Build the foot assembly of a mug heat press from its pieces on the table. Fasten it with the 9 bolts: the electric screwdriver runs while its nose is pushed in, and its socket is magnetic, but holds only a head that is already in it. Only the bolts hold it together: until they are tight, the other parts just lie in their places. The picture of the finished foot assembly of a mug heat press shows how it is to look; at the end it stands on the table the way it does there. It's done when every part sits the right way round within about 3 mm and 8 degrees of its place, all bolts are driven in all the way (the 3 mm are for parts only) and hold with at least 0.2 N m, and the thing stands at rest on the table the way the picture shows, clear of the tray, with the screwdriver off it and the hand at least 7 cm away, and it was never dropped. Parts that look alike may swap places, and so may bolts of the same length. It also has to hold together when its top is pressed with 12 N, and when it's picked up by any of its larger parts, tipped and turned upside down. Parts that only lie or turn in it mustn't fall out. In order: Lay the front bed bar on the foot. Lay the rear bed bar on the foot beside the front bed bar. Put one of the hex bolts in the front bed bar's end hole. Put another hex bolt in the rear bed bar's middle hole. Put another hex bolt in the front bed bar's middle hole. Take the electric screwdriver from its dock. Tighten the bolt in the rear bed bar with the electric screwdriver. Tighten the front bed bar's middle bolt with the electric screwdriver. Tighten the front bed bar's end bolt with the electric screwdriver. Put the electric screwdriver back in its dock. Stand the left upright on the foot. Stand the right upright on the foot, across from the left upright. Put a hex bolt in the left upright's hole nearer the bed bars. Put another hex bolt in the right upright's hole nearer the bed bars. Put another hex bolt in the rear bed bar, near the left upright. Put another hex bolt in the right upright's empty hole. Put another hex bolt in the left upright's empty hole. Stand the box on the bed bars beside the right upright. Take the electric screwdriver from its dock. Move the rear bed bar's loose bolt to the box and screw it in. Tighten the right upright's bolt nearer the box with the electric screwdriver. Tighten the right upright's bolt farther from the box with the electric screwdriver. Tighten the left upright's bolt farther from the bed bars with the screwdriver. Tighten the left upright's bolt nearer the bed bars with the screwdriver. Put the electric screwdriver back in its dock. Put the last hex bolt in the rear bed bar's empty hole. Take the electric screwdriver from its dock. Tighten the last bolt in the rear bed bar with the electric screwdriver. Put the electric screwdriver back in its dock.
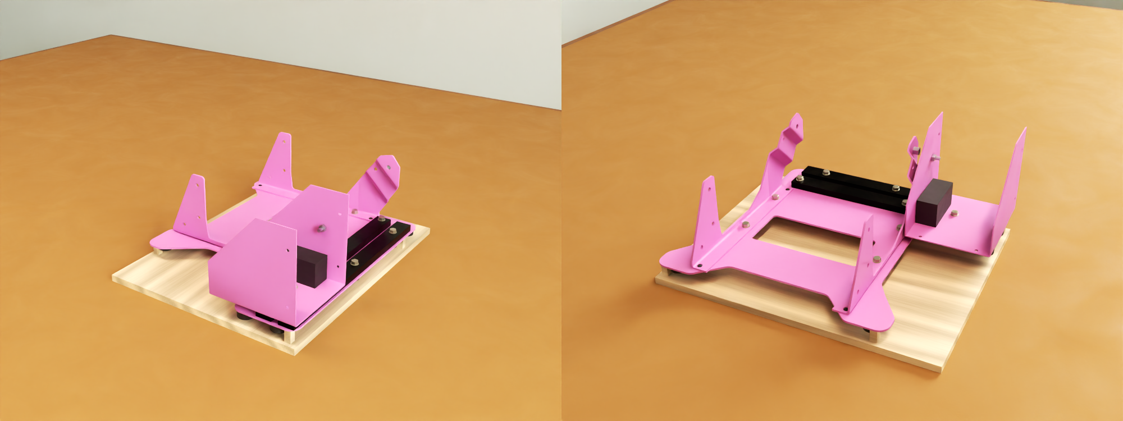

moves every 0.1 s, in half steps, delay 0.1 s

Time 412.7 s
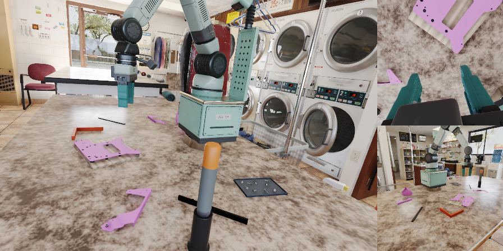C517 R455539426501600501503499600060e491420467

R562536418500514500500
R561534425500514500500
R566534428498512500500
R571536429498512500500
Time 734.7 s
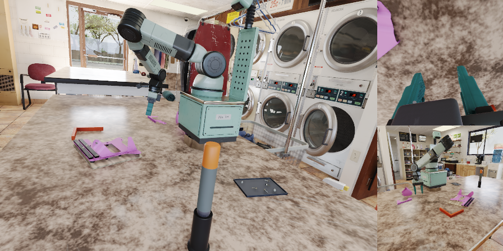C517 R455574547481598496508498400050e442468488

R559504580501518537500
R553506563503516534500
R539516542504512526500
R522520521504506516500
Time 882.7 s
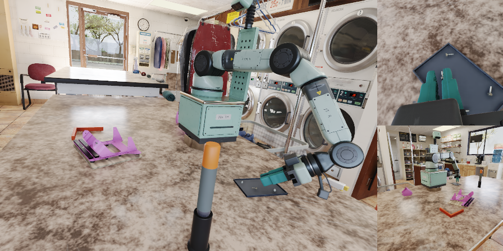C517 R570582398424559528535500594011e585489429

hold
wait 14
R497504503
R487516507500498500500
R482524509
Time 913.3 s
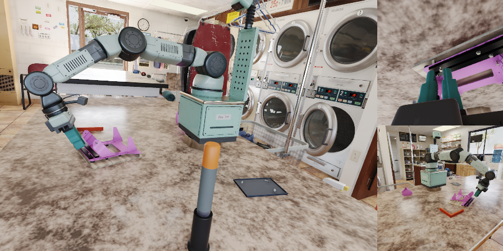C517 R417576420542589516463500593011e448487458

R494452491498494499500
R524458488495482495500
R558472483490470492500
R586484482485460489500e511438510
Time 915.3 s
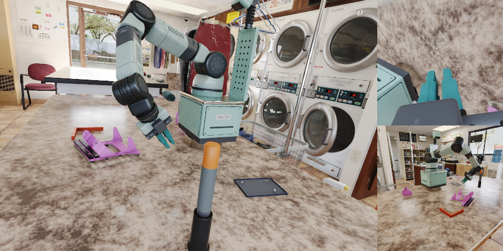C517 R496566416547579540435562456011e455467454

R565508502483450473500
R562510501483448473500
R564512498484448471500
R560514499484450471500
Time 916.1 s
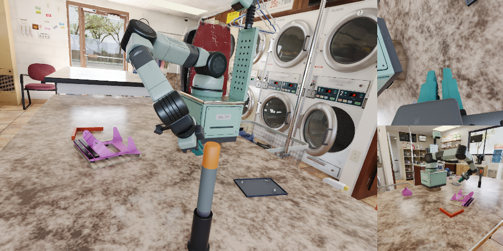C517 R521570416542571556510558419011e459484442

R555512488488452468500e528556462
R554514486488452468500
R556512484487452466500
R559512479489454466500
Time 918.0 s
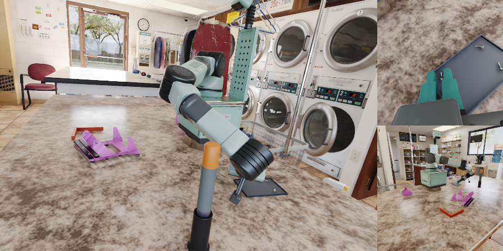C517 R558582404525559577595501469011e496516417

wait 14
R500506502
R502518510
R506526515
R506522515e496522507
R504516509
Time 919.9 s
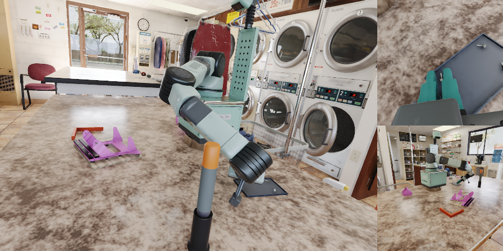C517 R558585406525559577595501469011e496517418

R501512506
R501508504
R500502502
hold
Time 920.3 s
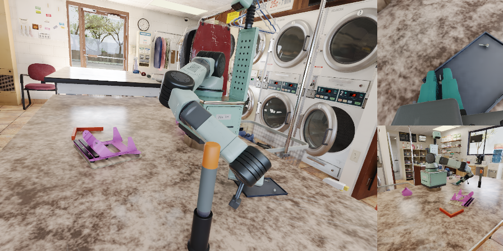C517 R559587407525559577595501469011e495520418

hold
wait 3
R500502502
R499504502500502498500
R499506504
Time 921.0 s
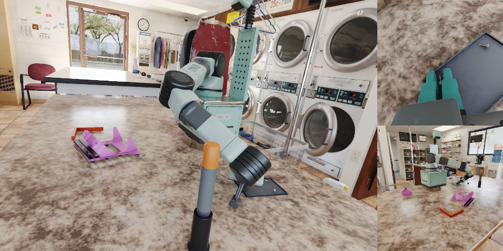C517 R559588407525559577595501469011e495520418

R499504504
R501504504
hold
hold
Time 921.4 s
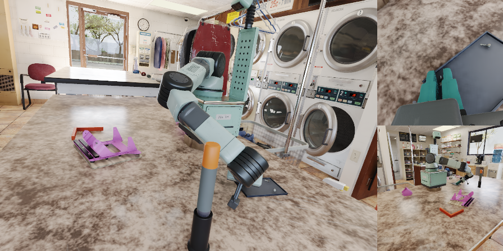C517 R559588408526559577595500468011e494521419

R500500500500500500489
hold
hold
hold
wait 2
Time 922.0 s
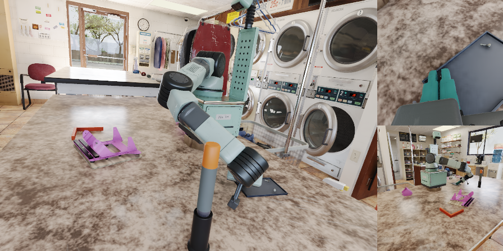C517 R559588408526559577595500468006e494521419

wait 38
R500498500
R500482502
R499462502500500502500
R491444498499502504500
R480438495498508507500
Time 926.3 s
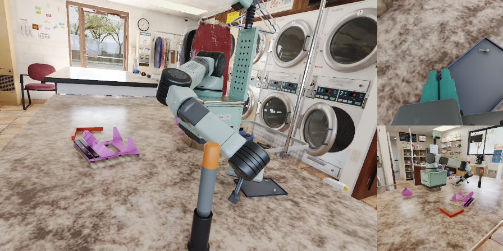C517 R559583408525559577595501468006e493518419

R457440486493518512500
R434450477490526519500
R415460474488534526500
R405466476487538530500e425436546
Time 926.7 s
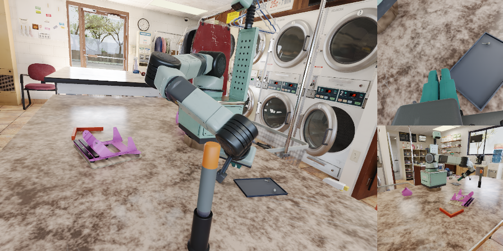C517 R549572405529566569589508455006e483507422

R396474481487540532500
R391478484489542532500
R390482489489542532500
R391484492489542532500
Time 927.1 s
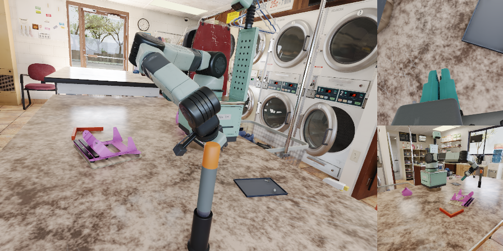C517 R527567401531579554568521430006e468493432

R395488502492542533500e453446559
R395490508494544533500
R396490514494544533500
R395490516496544532500
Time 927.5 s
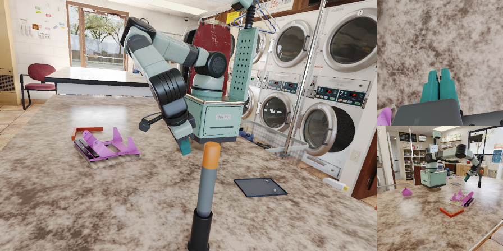C517 R505564401526588540537529412006e458481444

R394492523496544532500
R396496530498544532500
R397500540498544533500e484454558
R401506548500542531500
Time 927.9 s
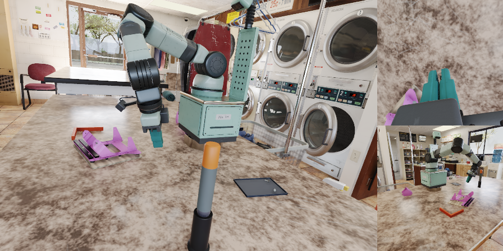C517 R483563407516594530501531405006e453469456

R400510552500544533500
R404514551500544531500
R405516555502544531500
R407518558502542531500e496480534
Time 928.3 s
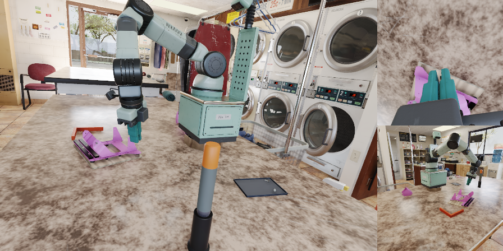C517 R463565417504596527465526410006e451462466

R411518566502542532500
R419518572503540530500
R421518578505542530500
R426522583505540528500e494496524
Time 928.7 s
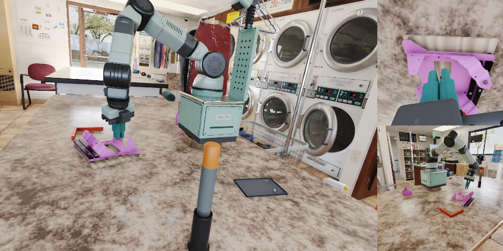C517 R445569431491595530435517426006e451457472

R431532586505540530500
R441538583505538528500
R450542572505530521500
R465542556504520516500e485528508
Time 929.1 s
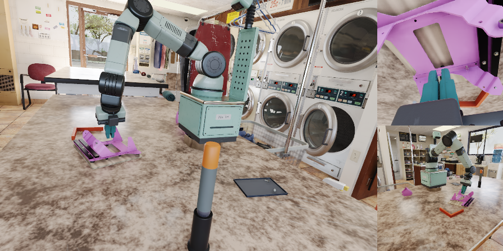C517 R431576448482591537415504448006e449457476

R478540536502512510500
R488532519
R496518507
hold
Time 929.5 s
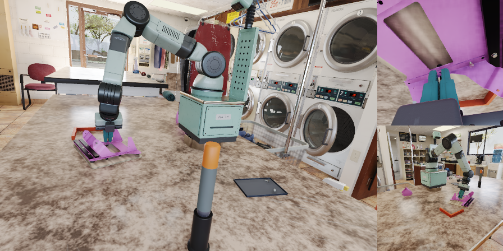C517 R427584455480590540411500454006e447463477

hold
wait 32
R500502500
hold
R498502500
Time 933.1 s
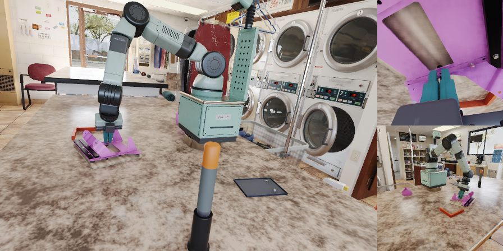C517 R427584455480590539411500454006e447463477

R498502500
R500504500
hold
R500504498
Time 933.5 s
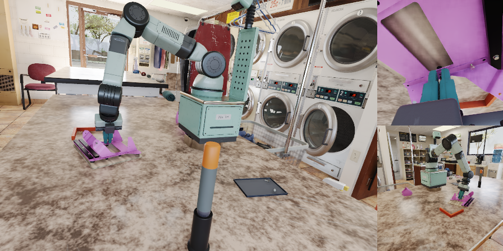C517 R427584455480590539411500454006e446464477

hold
hold
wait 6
R502500501
hold
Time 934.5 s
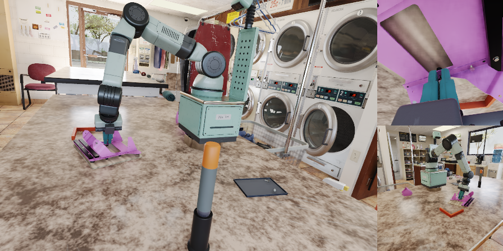C517 R427585455480590539411500454006e446464476

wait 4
R500502502
hold
hold
R500502500
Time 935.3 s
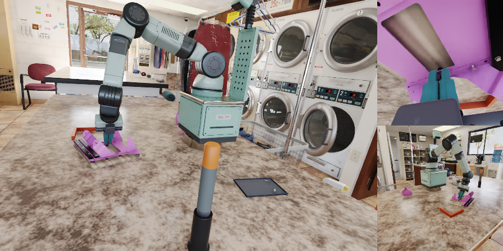C517 R427585455480590539411500454006e446464476

hold
hold
hold
hold
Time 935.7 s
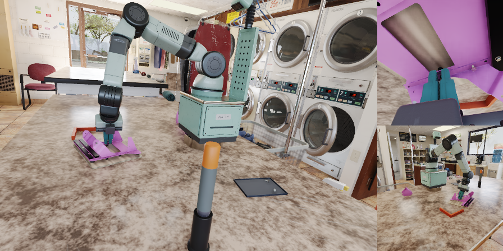C517 R427585455480590540411500454006e446464476

hold
hold
hold
hold
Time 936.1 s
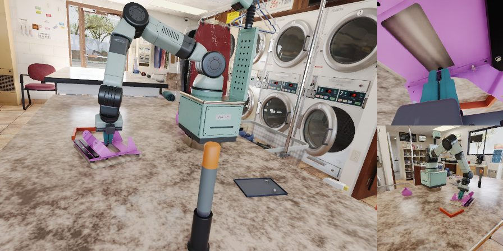C517 R427585455480590540411500454006e446464476

hold
hold
hold
hold
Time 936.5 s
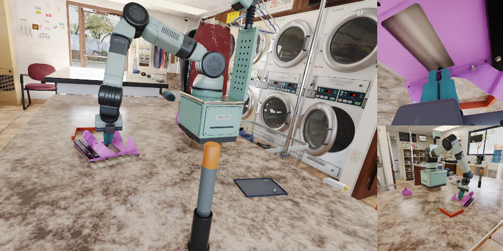C517 R427585455480590540411500454006e446464476

hold
hold
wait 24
R501500498
hold
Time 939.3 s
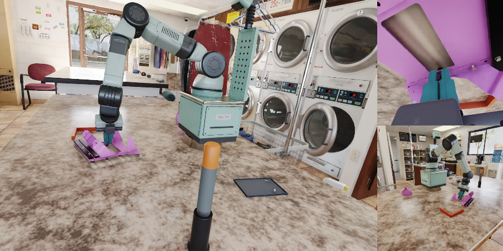C517 R427585455480590540411500454006e446464476

R500498500
hold
hold
hold
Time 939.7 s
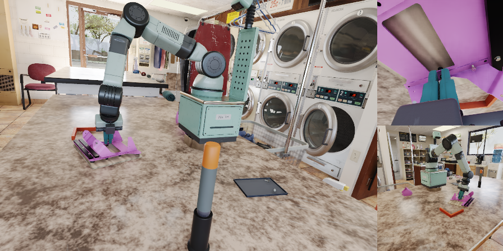C517 R427585455480590539411500454006e446464476

hold
R500502502
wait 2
R498500500
hold
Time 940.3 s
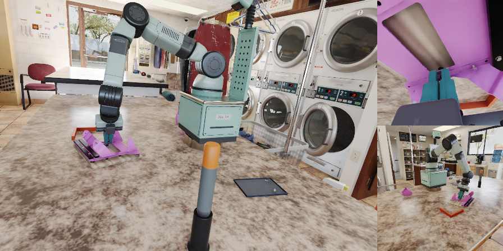C517 R427585455480590539411500454006e446464476

hold
R500502498
R501502498
hold
hold
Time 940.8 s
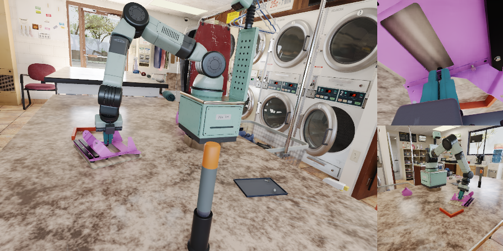C517 R427585455480590540411500454006e446464476

R502502501
hold
hold
hold
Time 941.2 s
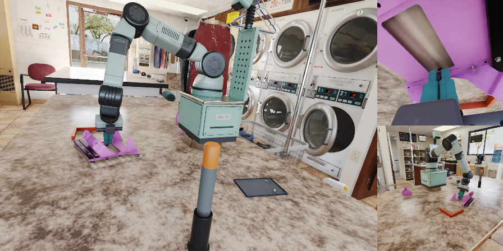C517 R427585455480590539411500454006e446464476

hold
hold
hold
hold
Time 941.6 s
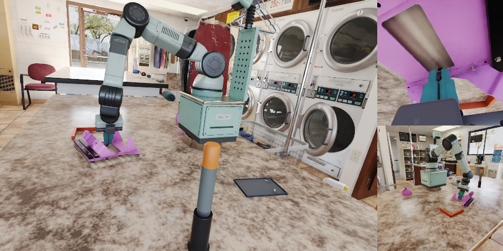C517 R427585455480590539411500454006e446464476

hold
hold
hold
hold
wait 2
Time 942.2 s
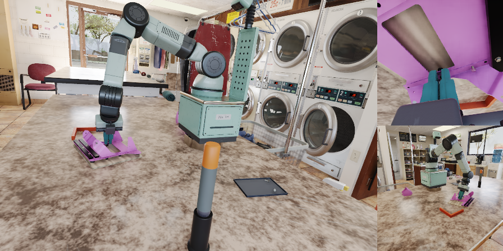C517 R427585455480590539411500454006e446464476

hold
hold
hold
hold
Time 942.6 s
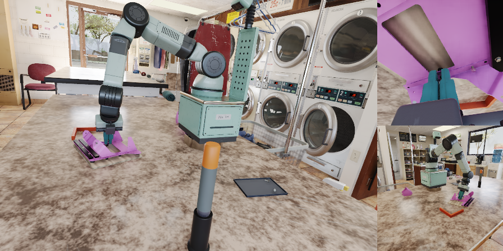C517 R427585455480590539411500454006e446464476

hold
hold
hold
hold
hold
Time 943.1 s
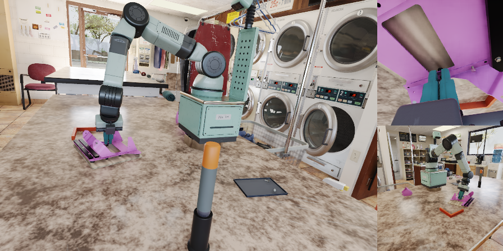C517 R427585455480590539411500454006e446464476

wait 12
R500500502
hold
R498500500
R498500499
R500500498
R501500498
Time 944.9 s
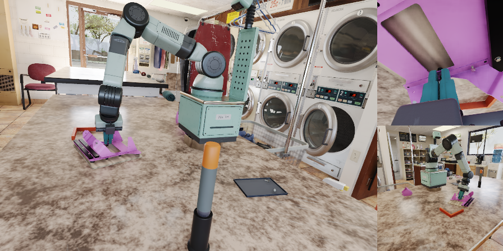C517 R427585455480590539411500454006e446464476

R502502500
hold
hold
R502500501
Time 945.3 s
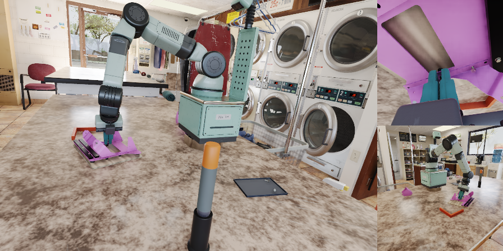C517 R427585455480590540411500454006e446464476

R501498504
hold
hold
hold
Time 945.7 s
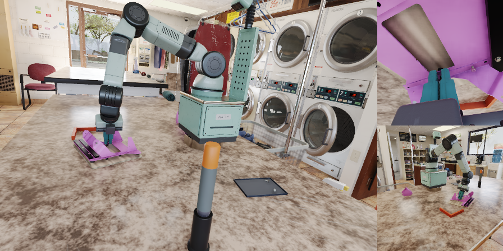C517 R427585455480590539411500454006e446464476

R499500502
R496500501
R496500499
hold
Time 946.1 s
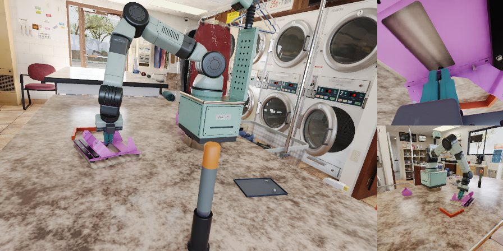C517 R427585456480590540411500454006e446464477

R501500496
hold
R501502498
R502502500
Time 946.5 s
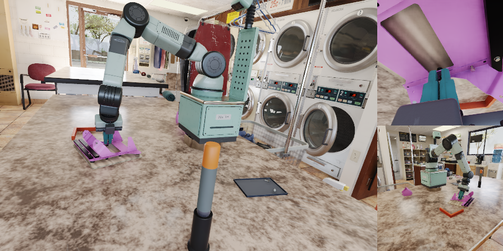C517 R427585455480590539411500454006e446464476

hold
hold
hold
hold
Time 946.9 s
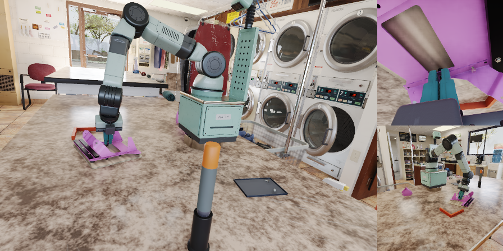C517 R427585455480590539411500454006e446464476

hold
hold
hold
hold
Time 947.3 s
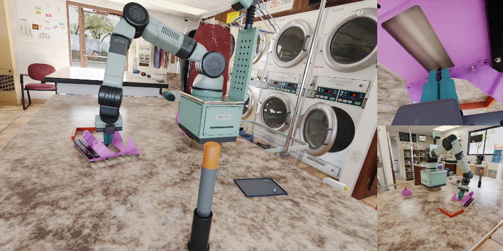C517 R427585455480590539411500454006e446464476

R500502500
R500504500
R500504500
R500502500500500500514
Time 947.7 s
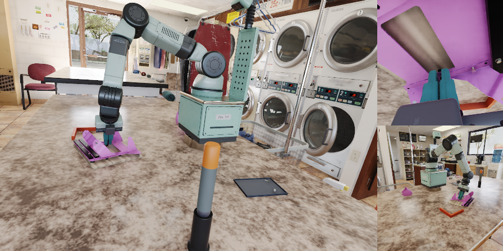C517 R427586455480590539411500454006e446465476

R500500500500500500505
hold
hold
hold
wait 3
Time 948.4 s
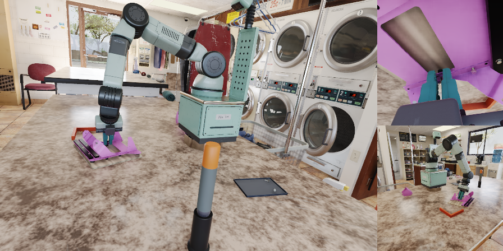C517 R427586455480590539411500454011e446465476

hold
hold
R500498500
R503488497
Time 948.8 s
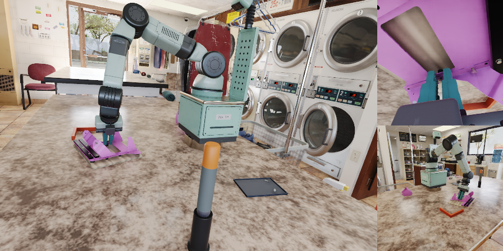C517 R427586455480590539411500454011e446465476

R506476492
R508468490
R506466490
R502478493
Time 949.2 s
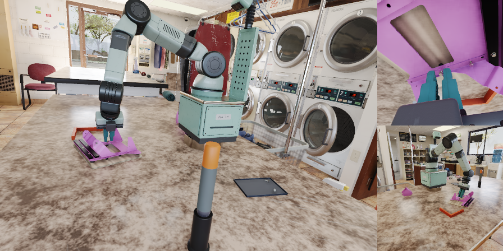C517 R428581454480590539411500454011e448461476

hold
hold
hold
hold
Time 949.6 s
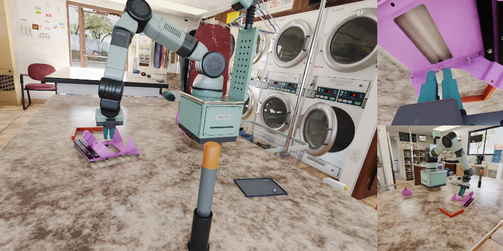C517 R428579453480590539411500454011e449459476

hold
hold
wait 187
R501498498
R509484487500498498500
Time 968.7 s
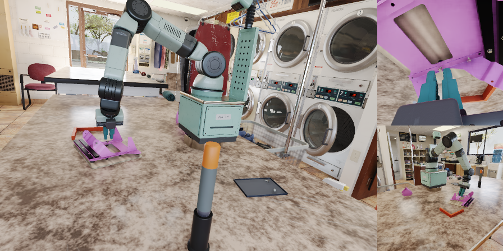C517 R428579453480590539411500454011e449459476

R517470471499492494500e509484502
R534464448495482489500
R553466431494474483500
R567470421493468479500
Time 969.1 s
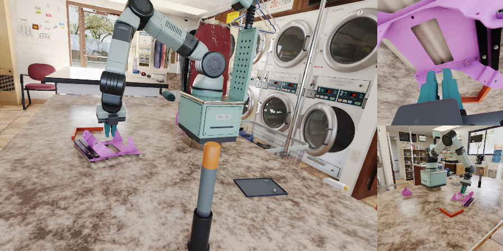C517 R434573445482592536415504447011e450456476

R575474419492464475500e507496488
R581478420491462473500
R588480424491462473500
R591482426493462473500
